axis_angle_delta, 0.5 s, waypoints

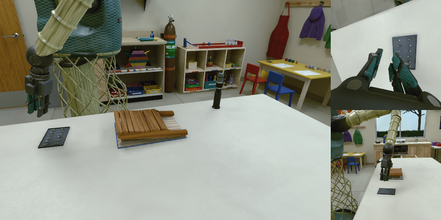R 58 -645 138, -31 0 -95, 95 -1 -31, 28. Base. Camera 690 -1300 517, -13 88 -45, 99 16 2

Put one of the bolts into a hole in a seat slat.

position: 0.4 -0.8 -0.5; rotation: 0.29 0.18 0.94 4.8; gripper: 1.3
base: 0.0 0.0 -0.1
